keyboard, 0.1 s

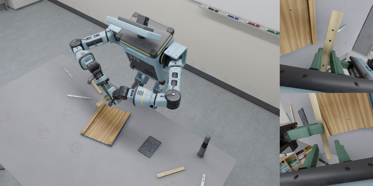R -128 1278 1298, 56 71 -43, -56 71 44, 42. L -140 1287 1248, -55 70 44, -56 -71 43, 20. Base. Camera 2212, 5 70 71, 100 -7 0

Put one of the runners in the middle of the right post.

R> a12 r9 w10 q1 j1 L> f2 s1 k1 e1 x20
